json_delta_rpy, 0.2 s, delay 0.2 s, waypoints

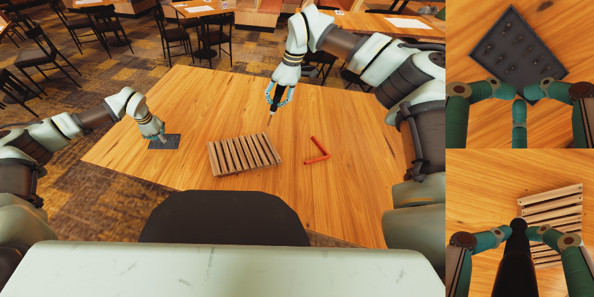R 606 -205 225, 2 0 -100, -87 50 -1, 22, tips 0 -20 146, 14 8 146, -18 11 146. L 542 302 60, 18 -2 -98, 96 -23 18, 12, tips 0 14 132, 12 -7 132, -12 -7 133. Base. Camera 101 2 597, 58 1 -81, 2 -100 0

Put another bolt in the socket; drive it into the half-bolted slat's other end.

{"right": {"position": {"x": -2.0, "y": 1.2, "z": -25.7}, "rotation": {"roll": 0.0, "pitch": -0.1, "yaw": 0.0}, "grip": 0.05, "thumb": {"thumb_x": -2.0, "thumb_y": 21.7, "thumb_z": -11.9}, "index": {"index_x": -19.8, "index_y": -11.2, "index_z": -13.0}, "middle": {"middle_x": 24.1, "middle_y": -18.0, "middle_z": -16.0}}, "left": {"position": {"x": 9.9, "y": 18.0, "z": -17.2}, "rotation": {"roll": 1.1, "pitch": 10.3, "yaw": 26.3}, "thumb": {"thumb_x": 0.0, "thumb_y": -0.4, "thumb_z": -0.2}, "index": {"index_x": -0.2, "index_y": -0.4, "index_z": 0.1}, "middle": {"middle_x": 0.2, "middle_y": 0.0, "middle_z": -0.3}}, "base": {"forward": -0.1, "left": -0.2, "turn_left": 0.0}}
